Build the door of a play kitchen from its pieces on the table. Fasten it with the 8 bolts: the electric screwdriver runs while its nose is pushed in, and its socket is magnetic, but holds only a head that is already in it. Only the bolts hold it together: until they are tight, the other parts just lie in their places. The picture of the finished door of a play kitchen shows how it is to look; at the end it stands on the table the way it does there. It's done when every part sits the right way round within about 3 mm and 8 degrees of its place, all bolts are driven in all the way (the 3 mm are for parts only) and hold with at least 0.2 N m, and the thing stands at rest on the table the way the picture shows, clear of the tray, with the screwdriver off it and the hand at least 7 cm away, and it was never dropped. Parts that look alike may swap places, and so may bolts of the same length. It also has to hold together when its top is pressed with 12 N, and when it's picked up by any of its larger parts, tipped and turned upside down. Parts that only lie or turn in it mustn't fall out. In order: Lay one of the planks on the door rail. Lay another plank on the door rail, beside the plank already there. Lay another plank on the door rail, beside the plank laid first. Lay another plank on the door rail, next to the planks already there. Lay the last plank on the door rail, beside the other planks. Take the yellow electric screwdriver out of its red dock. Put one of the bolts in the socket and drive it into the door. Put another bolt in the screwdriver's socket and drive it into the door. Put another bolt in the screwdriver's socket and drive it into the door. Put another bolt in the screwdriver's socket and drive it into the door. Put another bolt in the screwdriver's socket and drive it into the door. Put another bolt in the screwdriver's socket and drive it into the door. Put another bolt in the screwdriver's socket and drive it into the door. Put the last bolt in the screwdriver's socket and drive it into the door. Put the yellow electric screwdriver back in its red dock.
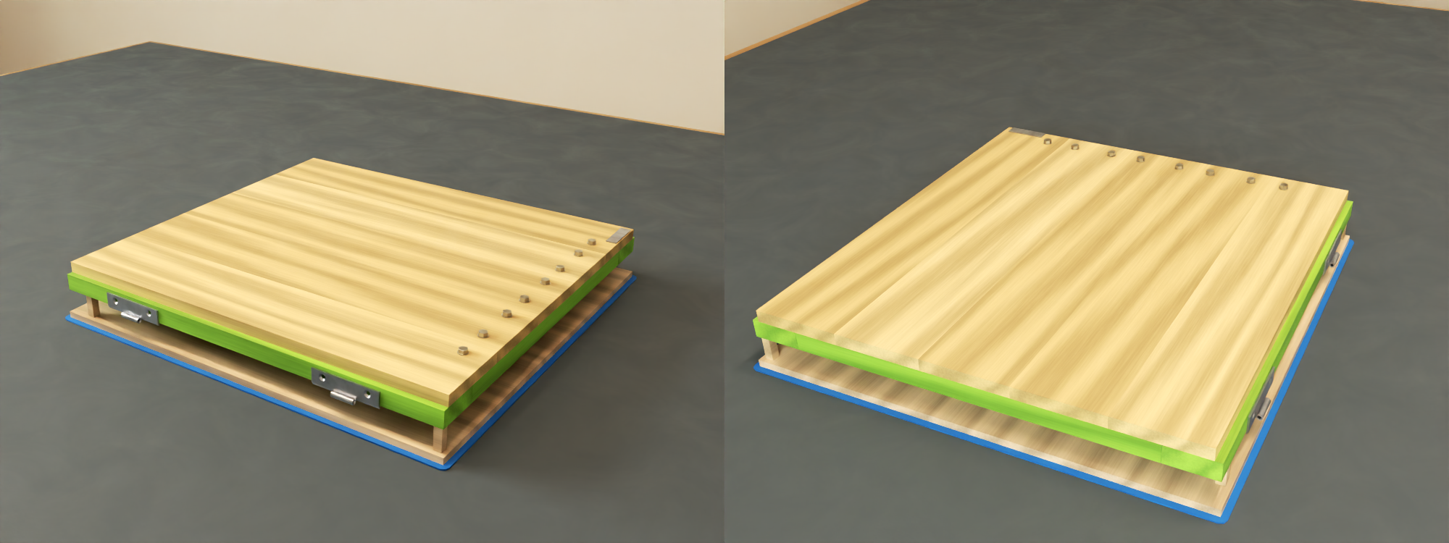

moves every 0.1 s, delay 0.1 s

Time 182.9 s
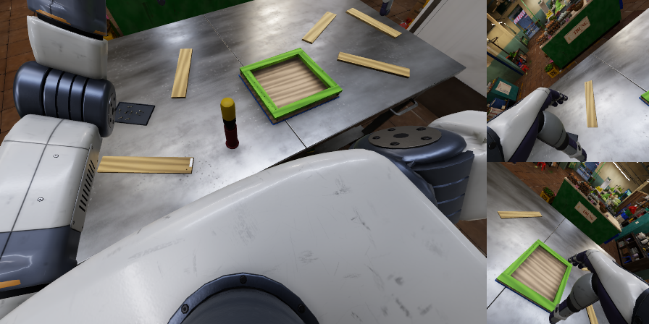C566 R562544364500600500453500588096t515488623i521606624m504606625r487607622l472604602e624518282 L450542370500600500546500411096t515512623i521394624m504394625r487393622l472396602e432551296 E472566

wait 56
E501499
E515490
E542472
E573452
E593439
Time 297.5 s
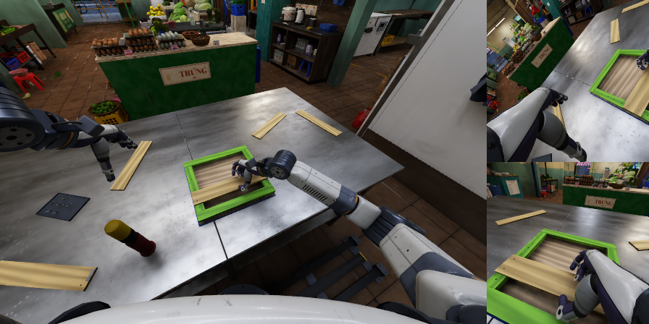C548 R491635343451584478459501591035t515512611i515581612m506544574r490540566l479539560e594609287 L416582324500600500499500400096t515512623i521394624m504394625r487393622l472396602e358553243 E500548

R500505500501501500500
R499505500
R499505500500500500500
R500505500
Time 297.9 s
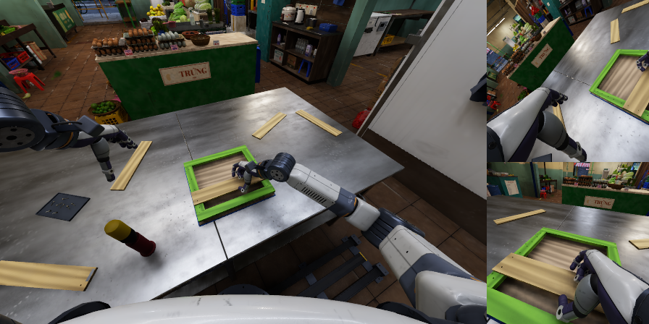C548 R491637343451585479460500592035t515512611i515581612m506544574r490540566l479539560e593610286 L416582324500600500499500400096t515512623i521394624m504394625r487393622l472396602e358553243 E500548

R500505500
R500505500
R500505501
R501506501
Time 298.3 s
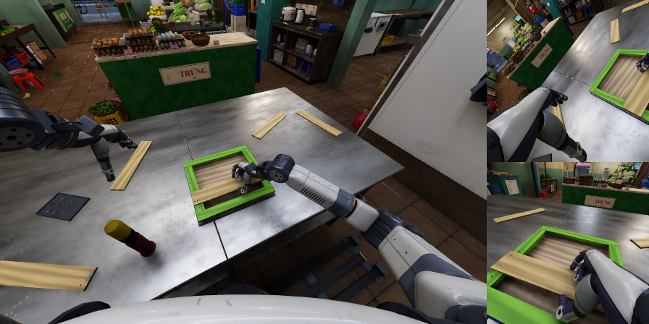C548 R491639343451585479460500592035t515512611i515582612m506544574r490540566l479539560e593610286 L416582324500600500499500400096t515512623i521394624m504394625r487393622l472396602e358553243 E500548

R500505500
R500500500
hold
R500500500i500499500
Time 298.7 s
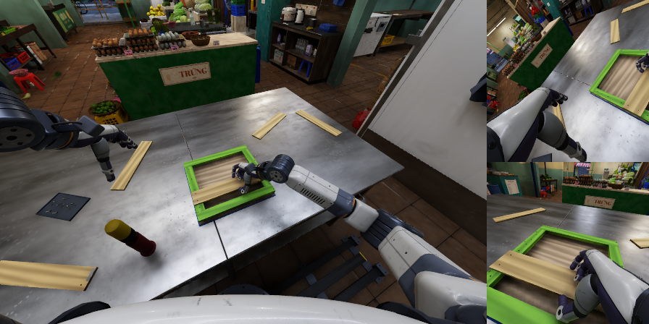C548 R491639343451585479460500592036t515512611i515582612m506544574r490540566l479539560e593610285 L417582324500600500499500400096t515512623i521394624m504394625r487393622l472396602e358553243 E500548

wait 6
Rt501504496i501496496
Rt500504500i500495500m500500499r500500499l500500499
Rt500506500i500494500m500500497r500500497l500500498
Rt500503501i500496501l500500497
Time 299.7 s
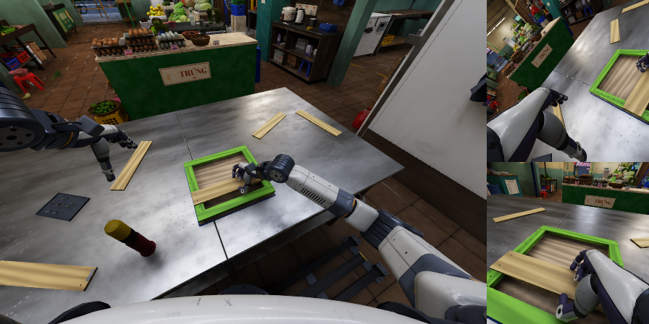C548 R491639343451585479460500592032t516515610i515579610m506544574r490540566l479539559e593610286 L417582324500600500499500400096t515512623i521394624m504394625r487393622l472396602e358553243 E500548

Rt500505499i501495498m500500497r500500497
Ri501494498m500500497r500501498l500500498
R500501499t500506499m500500497r500501498l500501498
R500499499t500507499i501493498m500500497r500501498
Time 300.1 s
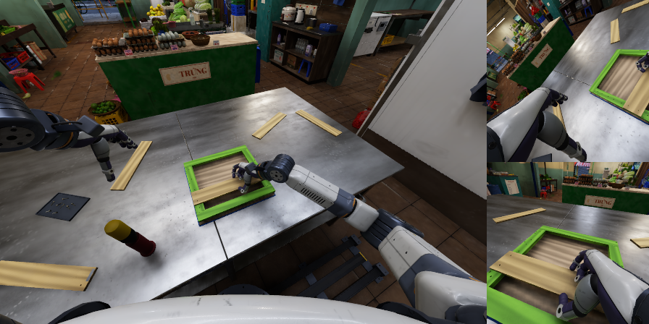C548 R491639343451585478460500592031t516515610i516579610m506544569r490541562l479539556e593610286 L417582324500600500499500400096t515512623i521394624m504394625r487393622l472396602e358553243 E500548

Rt500507499i501492498m500500497r500501498l500501498
R500499500t500507499r500501498
Rt500508499i501491498m500500498r500501498l500501498
R500498500t500509498i501490497r500501498
Ri501489497m500501498l500501498
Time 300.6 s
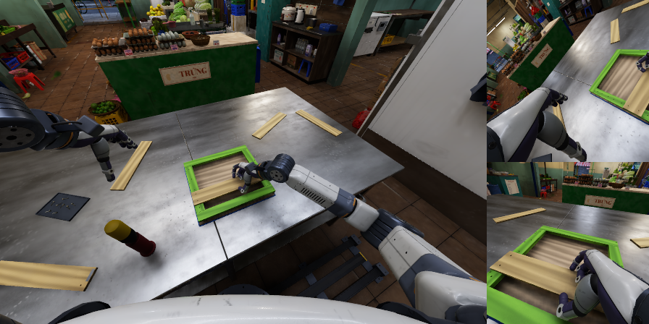C548 R491639343451585478460500592031t515516610i515579610m506544566r490542559l479541553e593610286 L416582324500600500499500400096t515512623i521394624m504394625r487393622l472396602e358553243 E500548

Rt501510498r500500498
Rt501511497i502488497m500501498r500500498
hold
Rr500501499l500500499
R500498500499500502500
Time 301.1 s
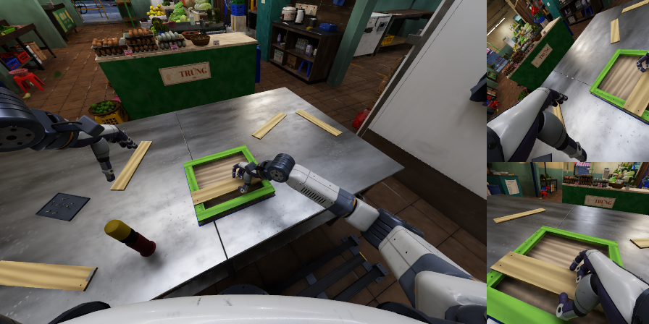C548 R491638343451585478460500592031t516516610i516579610m506545563r490543556l479541551e593610286 L417582324500600500499500400096t515512623i521394624m504394625r487393622l472396602e358553243 E500548

R500496500498500504500
R501494500498500505500
R501491500498500505500
R500489500
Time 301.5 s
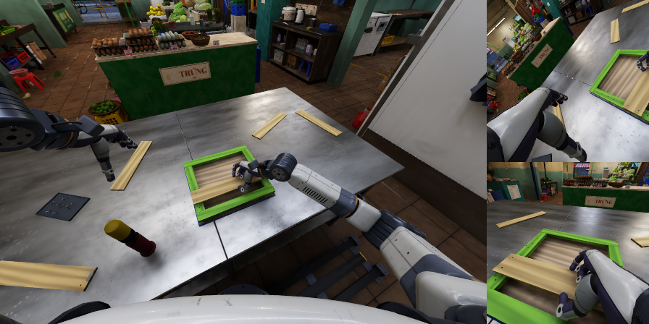C548 R491636343446581476460500592031t516516610i516579610m506545563r490543556l479541551e594610285 L417582324500600500499500400096t515512623i521394624m504394625r487393622l472396602e358553243 E500548

R499488500
R499491500m500500499
hold
R500498500500500501500
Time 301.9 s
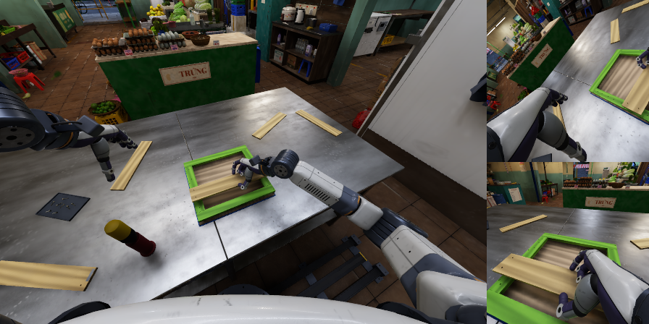C548 R491633343446580476460500592031t516516610i516579610m506545563r490543556l479541551e595609286 L417582324500600500499500400096t515512623i521394624m504394625r487393622l472396602e358553243 E500548

R500499500
hold
hold
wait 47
R501491500
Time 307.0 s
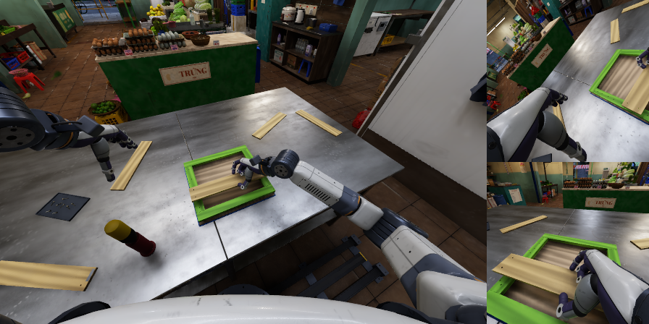C548 R491632343445580476460500592031t516516610i516579610m506545562r490543556l479541551e595609286 L417582324500600500499500400096t515512623i521394624m504394625r487393622l472396602e358553243 E500548

R502476500
R503481500
R503503500500499499500t500511498
R502521499
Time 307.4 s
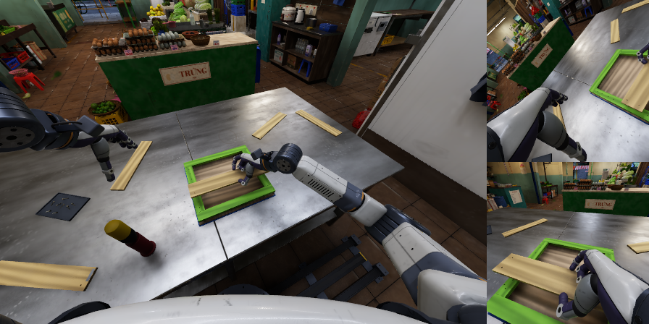C548 R492628343445580476459500591031t516516610i516579610m506545562r490543556l479541551e596607287 L417582324500600500499500400096t515512623i521394624m504394625r487393622l472396602e358553243 E500548

R501525500
R500519500
hold
hold
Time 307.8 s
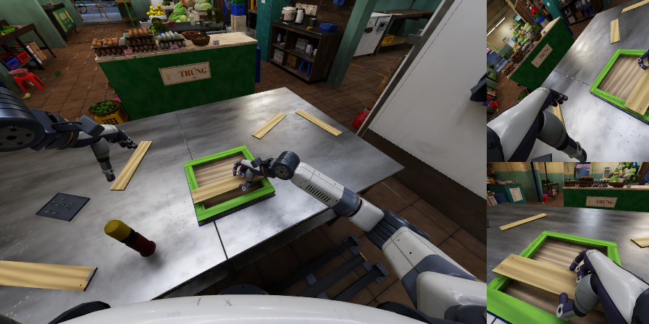C548 R492635343446580475459500591031t515515610i516579610m506545562r490543556l479541551e595610285 L416582324500600500499500400096t515512623i521394624m504394625r487393622l472396602e358553243 E500548

hold
hold
hold
hold
hold
hold
hold
hold
hold
hold
hold
hold
hold
hold
hold
hold
hold
hold
hold
hold
hold
hold
Rt501512497
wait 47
Rt502512497
hold
R500501500
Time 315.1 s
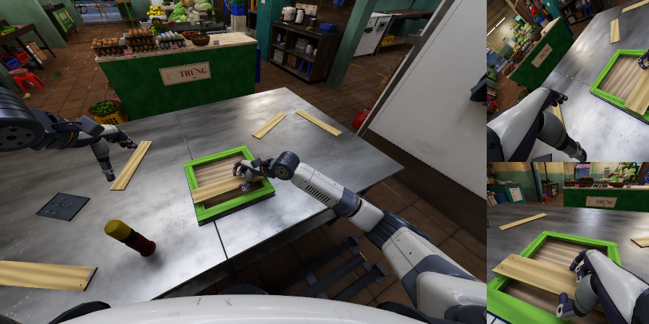C548 R492635343446580475459500591031t516515610i516579611m506545562r490543556l479541551e595610285 L417582324500600500499500400096t515512623i521394624m504394625r487393622l472396602e358553243 E500548

R499502499
R499504498500501499500t500511497
R498504498501501498500
R498504499501501497500
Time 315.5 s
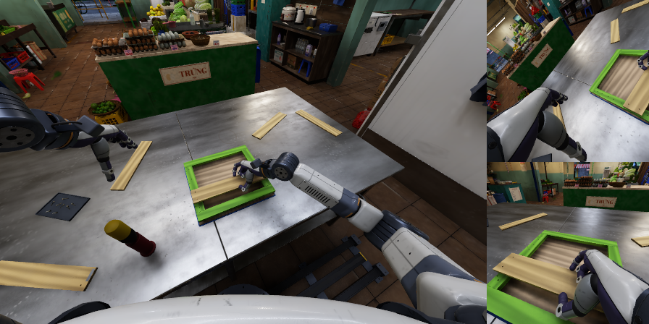C548 R492636343446581476460500591031t517515610i516579611m506545562r490543556l479541551e595610284 L416582324500600500499500400096t515512623i521394624m504394625r487393622l472396602e358553243 E500548

R499503500502500496500
R500502500502500496500
R500502500501500497500
R500503499
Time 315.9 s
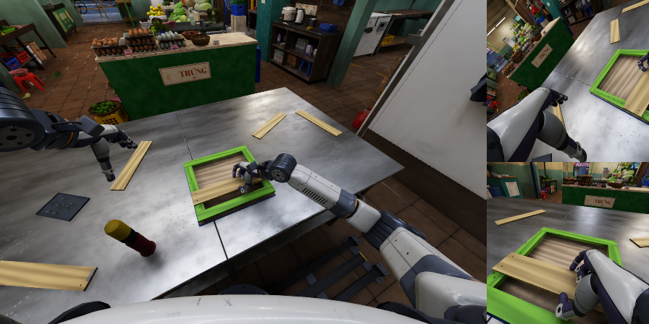C548 R491638342451584478460500592031t516515610i516579610m506545562r490543556l479541551e594610285 L417582324500600500499500400096t515512623i521394624m504394625r487393622l472396602e358553243 E500548

R500504499
R500504500
R500504500
R500500500
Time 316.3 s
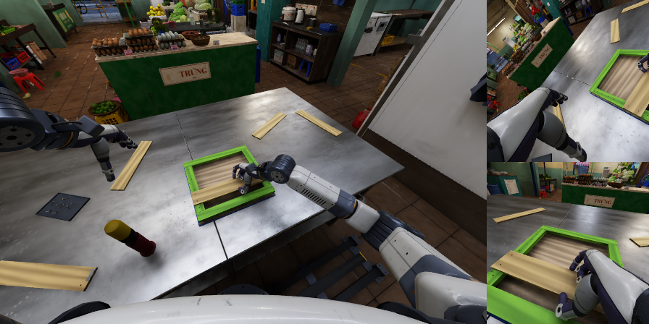C548 R491639342451584478460500592032t517515610i516578610m506545562r490543556l479541551e593611285 L416582324500600500499500400096t515512623i521394624m504394625r487393622l472396602e358553243 E500548

hold
hold
Rt499512498
hold
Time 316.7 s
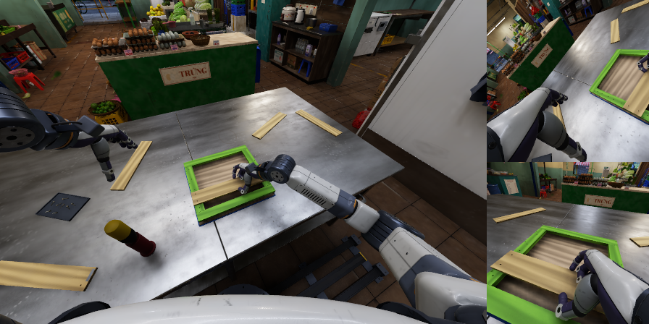C548 R491639342451585478460501592032t517515610i516578610m506545562r490543556l479541551e593611285 L417582324500600500499500400096t515512623i521394624m504394625r487393622l472396602e358553243 E500548

hold
hold
hold
R500500500
hold
hold
hold
hold
hold
hold
hold
hold
Rt499512497
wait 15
Rt498512497
hold
hold
hold
